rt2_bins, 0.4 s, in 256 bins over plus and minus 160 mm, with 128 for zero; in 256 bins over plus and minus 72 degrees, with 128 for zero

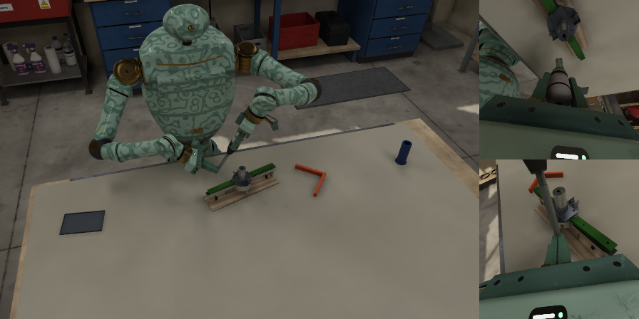R 436 20 97, 22 80 -56, 96 -27 0, 0. L 459 100 233, -12 -44 -89, 85 -51 14, 36. Base. Camera 1556 -194 1159, -72 20 -66, 27 96 0

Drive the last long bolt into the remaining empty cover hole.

0 128 128 127 128 128 128 219 128 128 128 128 128 128 194 128 128 128
